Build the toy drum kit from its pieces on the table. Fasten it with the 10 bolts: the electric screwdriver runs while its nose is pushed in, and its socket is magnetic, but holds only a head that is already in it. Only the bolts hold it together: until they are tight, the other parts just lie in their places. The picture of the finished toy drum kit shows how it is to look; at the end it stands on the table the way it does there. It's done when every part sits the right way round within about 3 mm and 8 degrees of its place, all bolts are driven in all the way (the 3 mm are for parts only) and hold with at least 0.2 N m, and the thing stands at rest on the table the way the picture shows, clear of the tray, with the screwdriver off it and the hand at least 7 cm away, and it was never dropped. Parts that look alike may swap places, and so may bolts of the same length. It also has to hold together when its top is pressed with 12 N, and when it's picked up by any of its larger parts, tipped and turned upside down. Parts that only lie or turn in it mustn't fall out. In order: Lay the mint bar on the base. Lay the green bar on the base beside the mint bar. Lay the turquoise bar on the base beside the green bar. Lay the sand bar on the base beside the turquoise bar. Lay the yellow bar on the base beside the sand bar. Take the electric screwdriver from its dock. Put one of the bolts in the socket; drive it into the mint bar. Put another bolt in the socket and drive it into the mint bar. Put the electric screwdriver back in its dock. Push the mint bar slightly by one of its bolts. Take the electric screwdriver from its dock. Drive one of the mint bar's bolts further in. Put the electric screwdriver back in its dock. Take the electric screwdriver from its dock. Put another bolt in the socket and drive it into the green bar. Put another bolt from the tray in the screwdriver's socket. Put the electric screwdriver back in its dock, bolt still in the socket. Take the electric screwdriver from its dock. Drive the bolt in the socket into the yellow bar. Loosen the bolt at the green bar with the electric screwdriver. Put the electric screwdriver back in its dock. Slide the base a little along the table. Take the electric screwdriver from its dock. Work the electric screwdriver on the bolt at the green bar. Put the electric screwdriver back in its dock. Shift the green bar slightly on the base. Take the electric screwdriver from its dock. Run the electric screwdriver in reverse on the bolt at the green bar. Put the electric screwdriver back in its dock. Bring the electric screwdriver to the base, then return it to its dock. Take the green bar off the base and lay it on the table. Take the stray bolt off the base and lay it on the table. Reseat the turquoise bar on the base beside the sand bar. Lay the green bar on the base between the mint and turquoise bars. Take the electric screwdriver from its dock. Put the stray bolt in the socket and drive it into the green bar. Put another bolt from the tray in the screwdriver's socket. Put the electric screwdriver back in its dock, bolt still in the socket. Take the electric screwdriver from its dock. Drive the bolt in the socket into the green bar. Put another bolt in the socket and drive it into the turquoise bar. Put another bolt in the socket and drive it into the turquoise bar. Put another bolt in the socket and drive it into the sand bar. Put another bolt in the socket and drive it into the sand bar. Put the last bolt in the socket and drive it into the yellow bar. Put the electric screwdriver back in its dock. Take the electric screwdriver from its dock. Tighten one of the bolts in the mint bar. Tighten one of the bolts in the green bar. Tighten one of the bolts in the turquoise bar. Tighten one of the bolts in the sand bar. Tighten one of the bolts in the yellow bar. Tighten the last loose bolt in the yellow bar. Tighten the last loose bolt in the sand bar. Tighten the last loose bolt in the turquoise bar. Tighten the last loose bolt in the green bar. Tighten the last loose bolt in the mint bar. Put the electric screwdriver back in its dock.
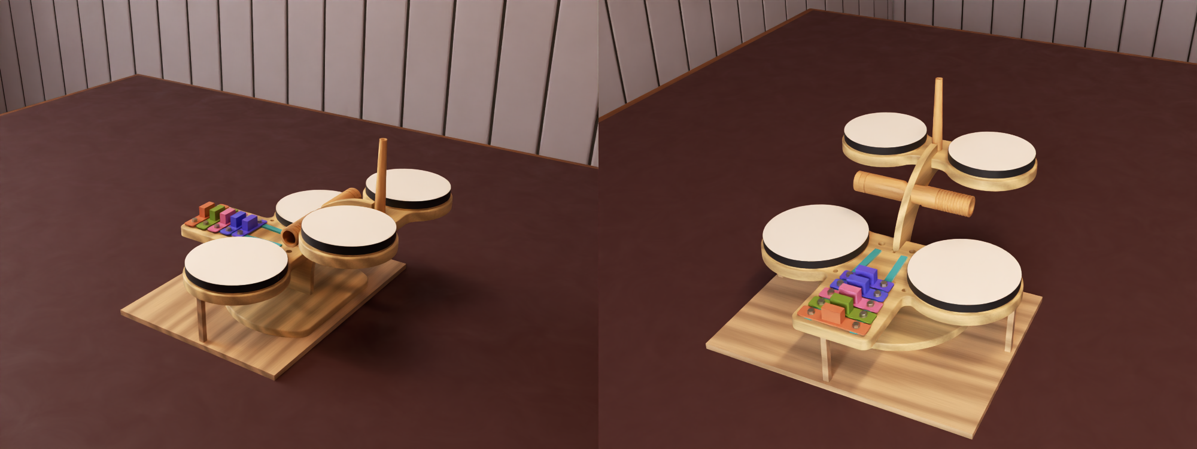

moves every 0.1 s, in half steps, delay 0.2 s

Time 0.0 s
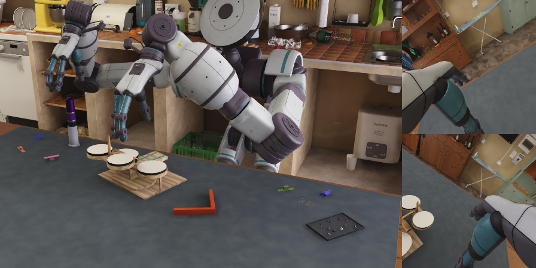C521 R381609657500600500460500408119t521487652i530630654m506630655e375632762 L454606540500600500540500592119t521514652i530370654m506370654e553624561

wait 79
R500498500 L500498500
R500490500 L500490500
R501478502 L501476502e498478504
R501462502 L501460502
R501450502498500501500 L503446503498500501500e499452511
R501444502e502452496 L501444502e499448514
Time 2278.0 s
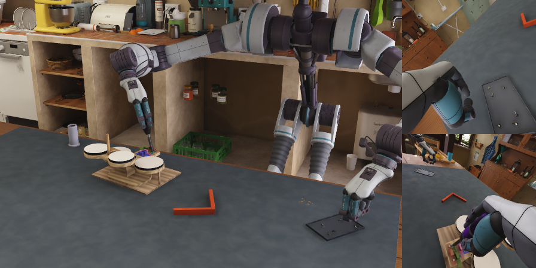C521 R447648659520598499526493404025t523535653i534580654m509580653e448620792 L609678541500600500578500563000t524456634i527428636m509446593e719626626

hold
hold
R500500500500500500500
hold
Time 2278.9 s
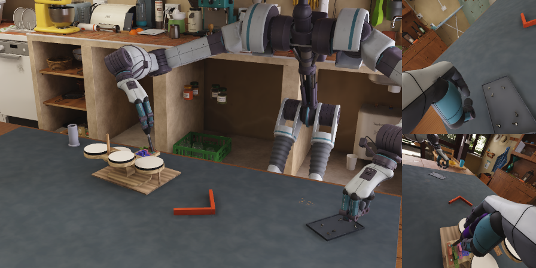C521 R447648659520598499534492406025t522535653i534580654m509580654e450626788 L609678541500600500578500562000t524456634i527428636m509446593e719626626

Rt502525492
Rm500488495
Ri498488496
Rt502524492
hold
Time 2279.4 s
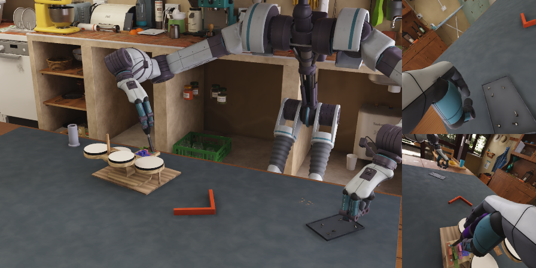C521 R447648659520598499534492406025t522535653i534580654m509580653e451629787 L609678541500600500578500563000t524456634i527428636m509446593e719626626

Rt502525492
Rt502526492
Rt502527491i497488496
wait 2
R500498500500494500500i498487496
R500498500497490499500m499487495
R500498500497488499500t502528491
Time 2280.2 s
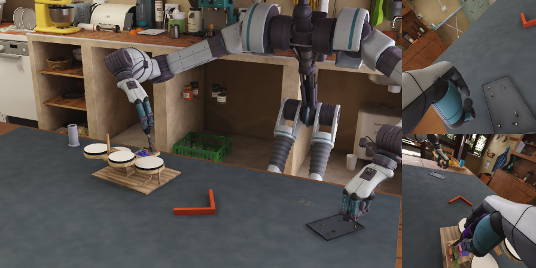C521 R447648659520598499534492406025t522535653i533580654m509580653e451629786 L609678541500600500578500562000t524456634i527428636m509446593e719626626

R500496500497486499500
R502496499497486499500t502527491
R502496499497486499500
R501496502497486499500
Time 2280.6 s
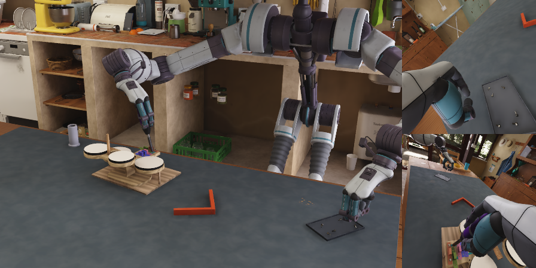C521 R447648659520598499543490410025t522535653i533580654m509580653e451631784 L609678541500600500578500563000t524456634i527428636m509446593e719626626

R500496500497486499500m500488495
R500494500496486500500
R500494500496486500500
R498494501497486499500
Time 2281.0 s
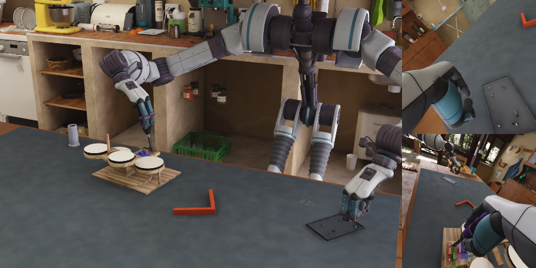C521 R447648659521598499552488415025t522535653i533580654m509580653e451632781 L609678541500600500578500563000t524456634i527428636m509446593e719626626

R498494501497486499500
R498492501497486499500
R501494502498486501500
R500494500498488501500t501526491
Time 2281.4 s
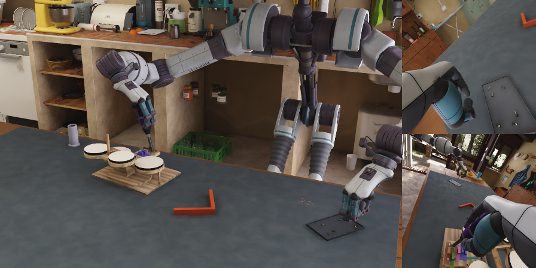C521 R447648659521598498560486421025t522535653i533580654m509580653e451633778 L609678540500600500578500563000t524456634i527428636m509446593e719626626

R500494500497488499500
R498494501497486499500
R498494501497486499500
R498492501497486499500t501527491
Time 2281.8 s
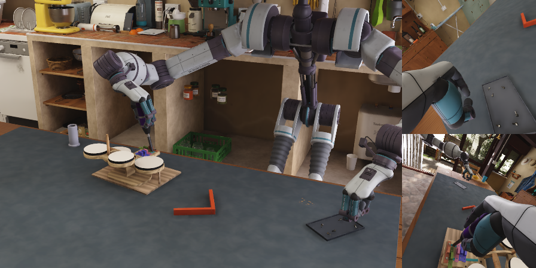C521 R447648659521598499568484428025t522535653i533580654m509580653e451634775 L609678540500600500578500563000t524456634i527428636m509446593e719626626

R499490503498486501500
R501492502498486501500
R500492500497486499500
Rt501526491
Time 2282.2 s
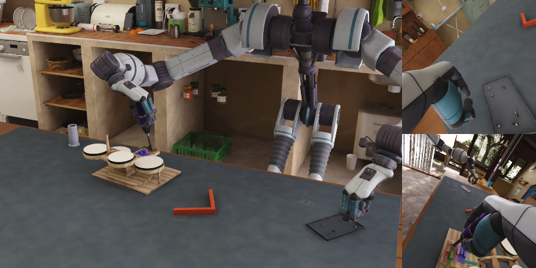C521 R447647659521598499574483435025t522535653i533580654m509580653e451634771 L609678540500600500578500563000t524456634i527428636m509446593e719626626

hold
hold
hold
hold
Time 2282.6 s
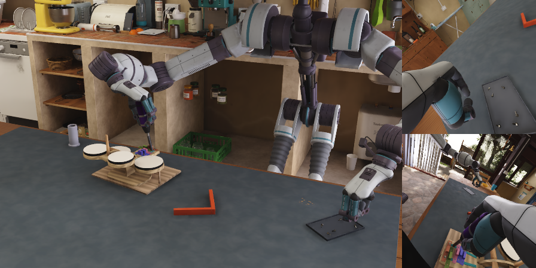C521 R447647659521598499577482439025t522535653i533580654m509580653e451634770 L609678540500600500578500562000t524456634i527428636m509446593e719626626

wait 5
R501496502
R501498502
R501502502
R503502501
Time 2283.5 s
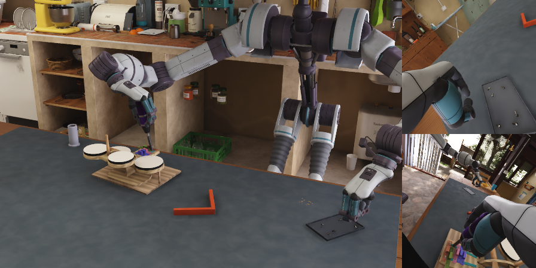C521 R447647659521598499577482439025t522535653i533580654m509580653e451634770 L609678540500600500578500562000t524456634i527428636m509446593e719626626

R503502501
hold
hold
Rt501527491
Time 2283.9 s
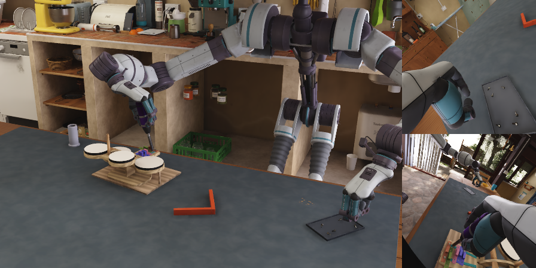C521 R447648659521598499577482439025t522535653i533580654m509580653e451634770 L609678541500600500578500563000t524456634i527428636m509446593e719626626

hold
Rm500487495
hold
hold
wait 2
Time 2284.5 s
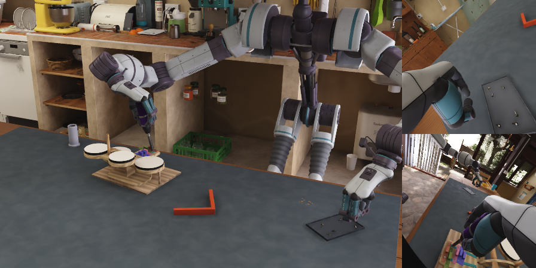C521 R447648659521598499577482439025t521535653i533580654m509581653e451634770 L609678541500600500578500562000t524456634i527428636m509446593e719626626

R500498500501504502500
R500496500501508502500
R500496500500502500500
R500496500497492499500t502526492
R499496498498498501500
R500498500503510501500
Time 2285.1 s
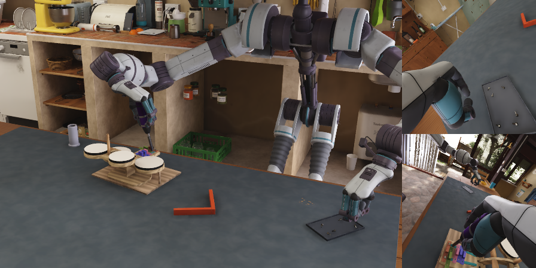C521 R447647659521598498576483437025t521535653i533580654m509581653e451634770 L609678541500600500578500562000t524456634i527428636m509446593e719626626

R501496502502506499500
R500494500497492499500i498488496
R499494498498494501500m500488495
R501496497503508501500
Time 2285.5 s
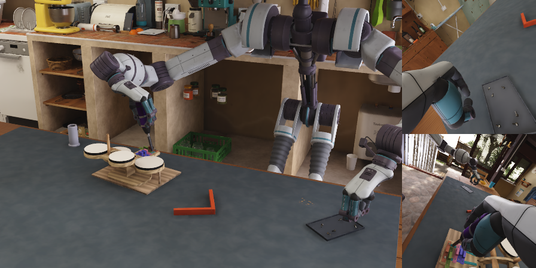C521 R447647659521598498575483436025t521535653i533580654m509580653e451634771 L609678541500600500578500562000t524456634i527428636m509446593e719626626

R500496500502506499500
R499496503497494499500
R501496502498496501500
R500496500503508501500
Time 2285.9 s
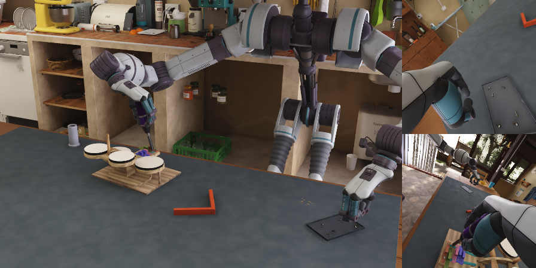C521 R447647659521598498575483436025t521535653i533580654m509580653e451634770 L609678541500600500578500562000t524456634i527428636m509446593e719626626

R500496500t503527491
R501496502500498500500
hold
Rm499487495
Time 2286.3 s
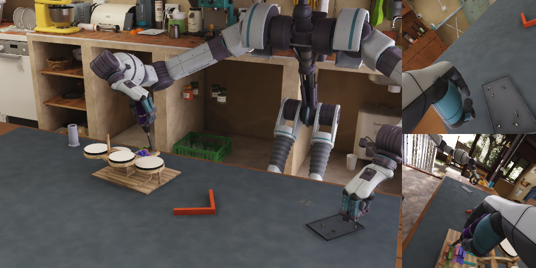C521 R447647659521598499575483435025t522535653i533580654m509580653e451634771 L609678541500600500578500562000t524456634i527428636m509446593e719626626

hold
hold
hold
hold
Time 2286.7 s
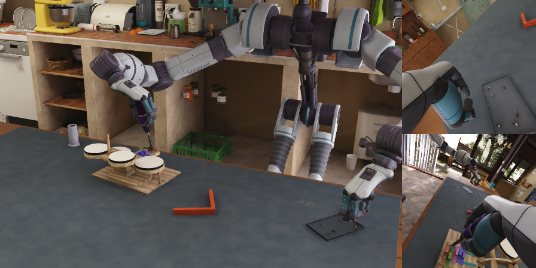C521 R447646659521598499575483436025t522535653i533580654m509580653e451634771 L609678541500600500578500562000t524456634i527428636m509446593e719626626

Rt502528491
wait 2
Rt502527491
R500496500500506500500
R498494501502514499500
R498490501504530500500e496486535
R497486502509546499500
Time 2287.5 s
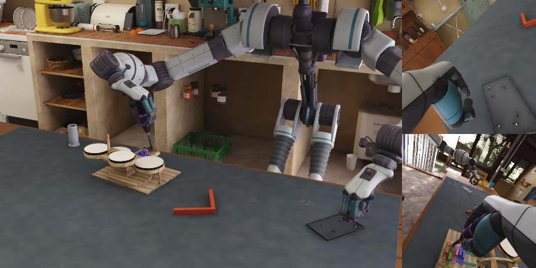C521 R447646659521598498572483433025t522535653i533580654m509580653e451634772 L609678540500600500578500562000t524456634i527428636m509446593e719626626

R497484502512556500500
R498486501512560500500
R499490498512560500500
R499490498512560500500
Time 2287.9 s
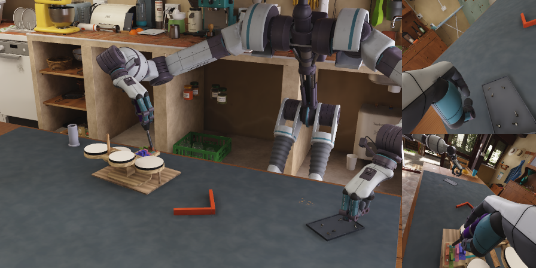C521 R446644659521598499538491408025t522535653i533580654m509580653e450629783 L609678541500600500578500562000t524456634i527428636m509446593e719626626

R499492498512562500500
R500494500511562503500
R500494500511558503500
R502494499510556501500
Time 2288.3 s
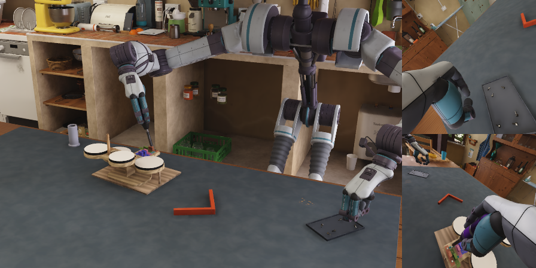C521 R446643659520598499500499400025t522535653i533580654m509580653e449621793 L609678541500600500578500562000t524456634i527428636m509446593e719626626

R502496499510556501500
R502498499513558502500
R502498499513560502500
R501496497513560502500
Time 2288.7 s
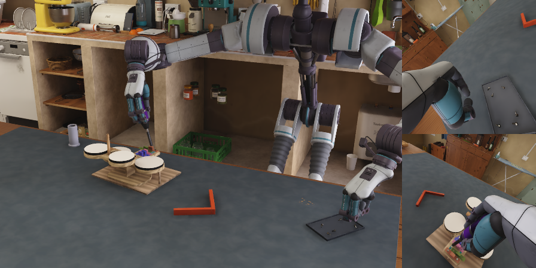C521 R446643659520598500460508409025t522535653i533580654m509580653e448616794 L609678541500600500578500562000t524456634i527428636m509446593e719626626

R501496497513560502500
R501496497513560502500
R501498497514558500500
R501498497515556502500
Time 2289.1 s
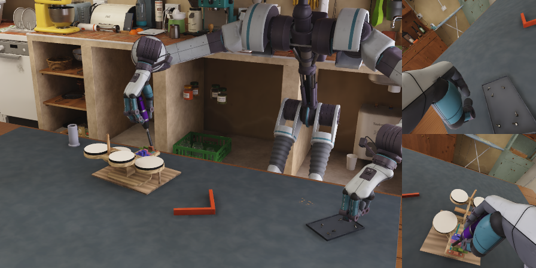C521 R446643658520598499425515435025t522535653i533580654m509580653e447619787 L609678541500600500578500563000t524456634i527428636m509446593e719626626

R502498499513548502500
R502496499510534501500e498510454
R502496499507520503500
R500496500504508502500
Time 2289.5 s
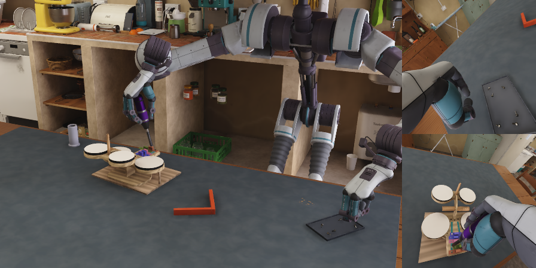C521 R446643658520598500408519465025t522535653i533580654m509580653e447624775 L609678540500600500578500563000t524456634i527428636m509446593e719626626

hold
hold
hold
hold
hold
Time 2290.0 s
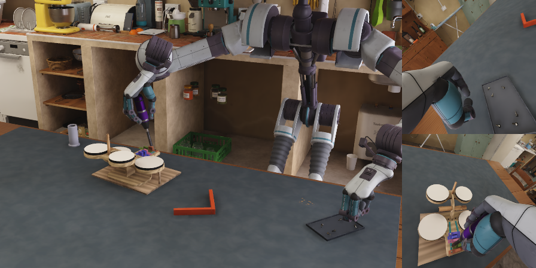C521 R446643658519598501407519469025t522535653i533580654m509580653e447625773 L609678541500600500578500562000t524456634i527428636m509446593e719626626

hold
Rt501527491
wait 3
Rm500486494
hold
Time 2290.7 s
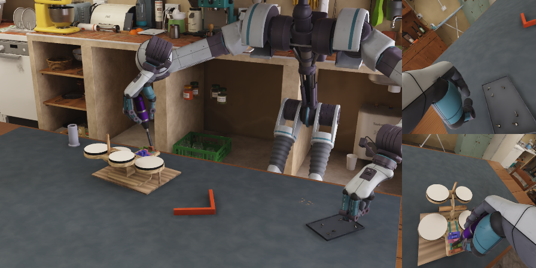C521 R446643658519598501407519469025t522535653i533580654m509581654e447625773 L609678541500600500578500562000t524456634i527428636m509446593e719626626

hold
Rt502527491
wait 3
Ri499488497
hold
hold
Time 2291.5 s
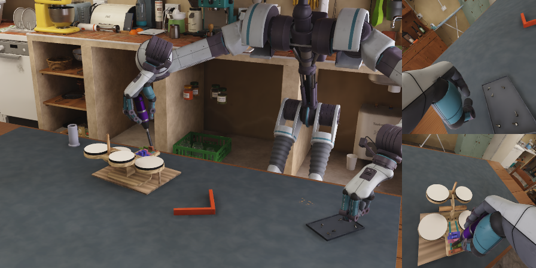C521 R446643658519598501407519469025t522535653i533580654m509581653e447625773 L609678541500600500578500563000t524456634i527428636m509446593e719626626

Rt502526492
Rt502525492m499487495
Ri498489497
hold
Rt502524493
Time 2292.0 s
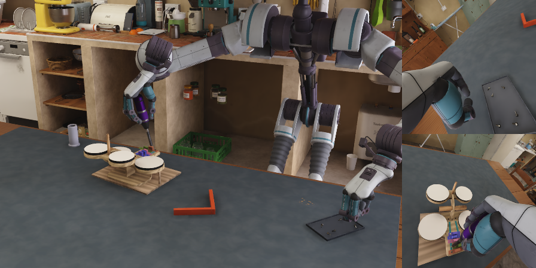C521 R446643658519598501407519469025t522535653i534580654m509581654e447625773 L609678541500600500578500563000t524456634i527428636m509446593e719626626

hold
hold
R501500502t502523493i498490497m499488495
R502506503e498494508
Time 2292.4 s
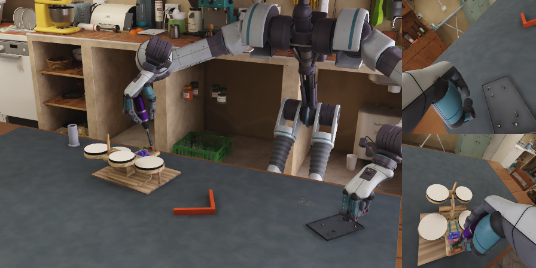C521 R446643658519598501407519469025t522535653i534580655m509581654e447625773 L609678541500600500578500562000t524456634i527428636m509446593e719626626

R502512503
R502514503
R502512503i498489497
R501510502m500487495
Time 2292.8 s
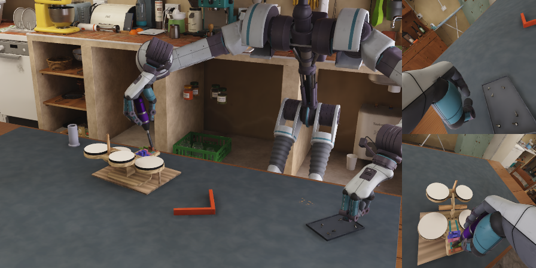C521 R447645659519598501407519469025t522535653i534580655m508581654e447624775 L609678541500600500578500562000t524456634i527428636m509446593e719626626

R500506500
hold
hold
hold
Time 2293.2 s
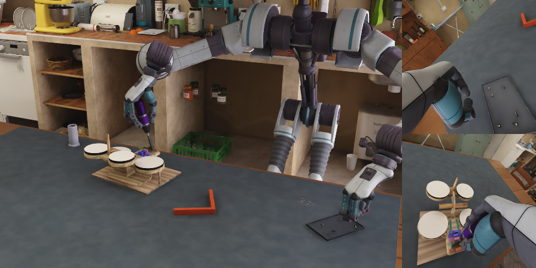C521 R447647659519598501407519469025t522535653i533580655m509581654e447625776 L609678541500600500578500562000t524456634i527428636m509446593e719626626

hold
Rm500488495
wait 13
R499498498
hold
hold
hold
hold
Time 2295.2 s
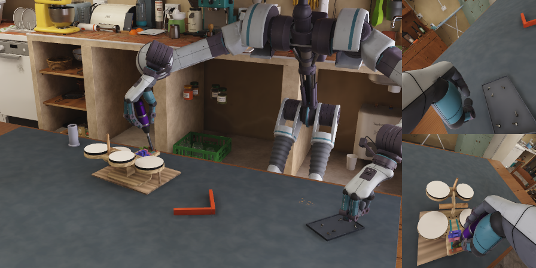C521 R447647658519598501407519469025t522535653i533580655m509581654e447625775 L609678541500600500578500562000t524456634i527428636m509446593e719626626

hold
hold
hold
hold
hold
hold
hold
hold
hold
hold
hold
hold
hold
hold
R502496499
hold
hold
R500498500
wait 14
R500498500
R500500500
hold
R500500500
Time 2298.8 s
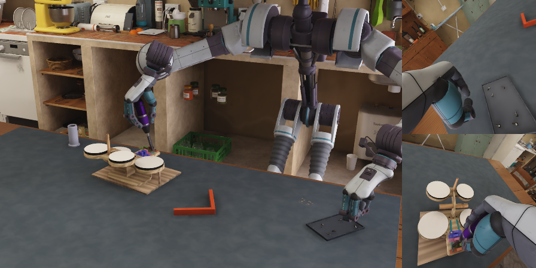C521 R447647658519598501407519469025t522535653i533580655m509581654e447625775 L609678541500600500578500562000t524456634i527428636m509446593e719626626

R500500500
R500502500
hold
R500500500
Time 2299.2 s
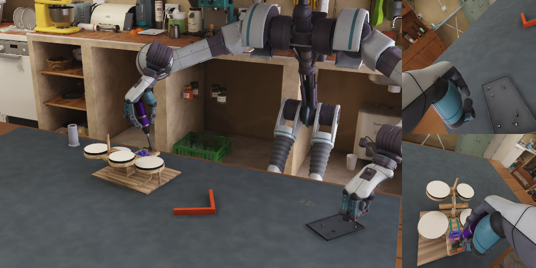C521 R447648658519598501407519469025t522535653i533580655m509581654e447625775 L609678541500600500578500562000t524456634i527428636m509446593e719626626

R501500502497492499500
R503502501496480500500m499487494
R501500502494472501500
R501502502493470500500
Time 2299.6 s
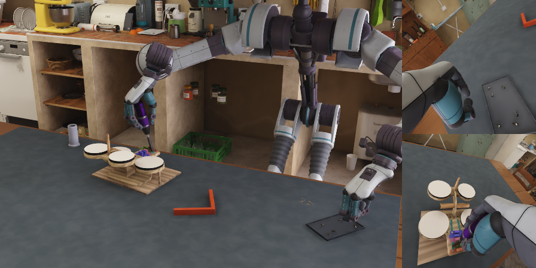C521 R447648658519598501410518460025t522535653i533580655m509580653e447624778 L609678540500600500578500562000t524456634i527428636m509446593e719626626

R501500502493468500500
R501500502493468500500t501524493
R501500502493470500500i498488496
R498500501492470498500t501525492
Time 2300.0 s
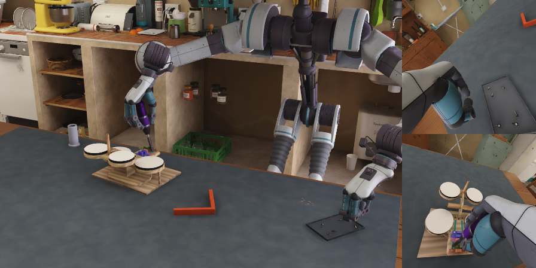C521 R447648658519598501420516442025t523535653i533580655m508580653e447620785 L609678541500600500578500562000t524456634i527428636m509446593e719626626

R498500501492470498500
R498500501493468500500m500487495
R500500500493468500500t501526491
R499500498493470500500i499487496
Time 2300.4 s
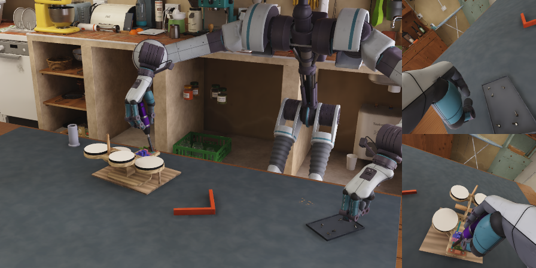C521 R447648659519598500435513425025t523535653i533580654m508580653e447616791 L609678541500600500578500562000t524456634i527428636m509446593e719626626

R500500500493470500500m500486494
R500500500493470500500t501526492i498487496
R501500502493470500500
R501500502492470498500
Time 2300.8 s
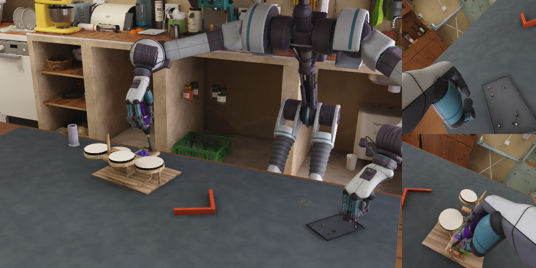C521 R447648658519598500456508411024t523535653i534580654m509580653e447612795 L609678541500600500578500562000t524456634i527428636m509446593e719626626

R501500502492470498500
R501500502493470500500t501525492i498488496m499487494
R498500501493470500500
R498500501494470499500m500487495
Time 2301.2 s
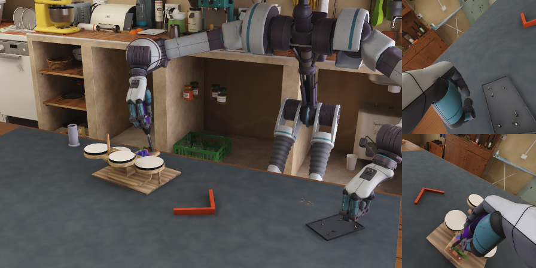C521 R447648659519598499474504404025t523535653i533580654m509580653e447611798 L609678541500600500578500562000t524456634i527428636m509446593e719626626

R500500500493468500500t500526492
R500498500493468500500t500527491
R502500499493470500500
R500500500494470499500
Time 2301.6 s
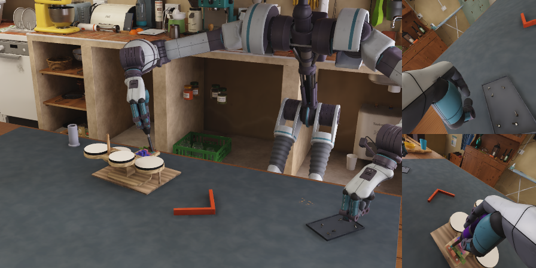C521 R447648659519598499496499400025t522535653i533580654m509580653e448613797 L609678541500600500578500562000t524456634i527428636m509446593e719626626

R500500500494470499500t501526492
R500500500493470500500
R501500502493470500500
R501500502494470499500
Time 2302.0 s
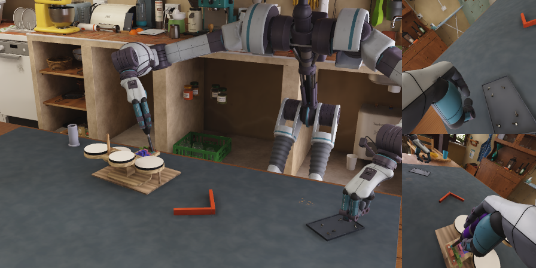C521 R447648659520598498518495402025t522535653i533580654m509580653e448618794 L609678541500600500578500563000t524456634i527428636m509446593e719626626

R500500500496476498500
hold
hold
hold
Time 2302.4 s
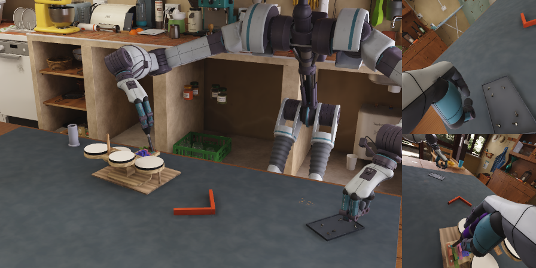C521 R447648659521598498534491406025t522535653i533580654m509580653e449622790 L609678540500600500578500562000t524456634i527428636m509446593e719626626

hold
hold
Rt501525492
Re521562480
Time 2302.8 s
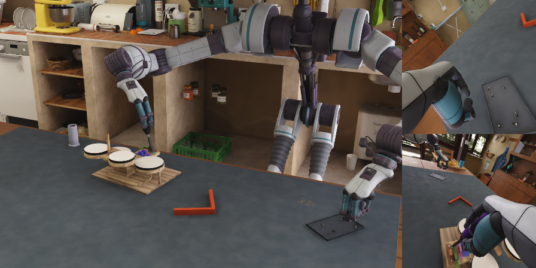C521 R447648659521598498534491406025t522535653i533580654m509580653e449622790 L609678541500600500578500562000t524456634i527428636m509446593e719626626

hold
R502500499500500500500t501526492
R500498500
Rm499486494
